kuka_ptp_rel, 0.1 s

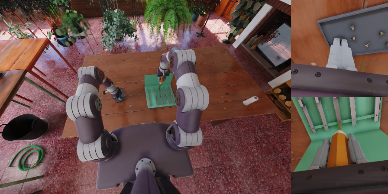R joints 3 38 29 66 0 46 -3, 543 -212 911, 1 0 -100, 1 100 0, 35. L joints 4 49 33 74 24 29 -127, 475 172 778, -5 -20 -98, 98 -20 0, 3. Torso joints 717. Base. Camera 9 -8 1576, 49 -6 -87, -12 -99 0

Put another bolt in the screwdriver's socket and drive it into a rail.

R: GRIP(25.2)
L: PTP_REL {A1 -0.10, A2 0.01, A3 -0.04, A4 0.02, A5 -0.13, A6 0.00, A7 0.22}
L: GRIP(0.0)
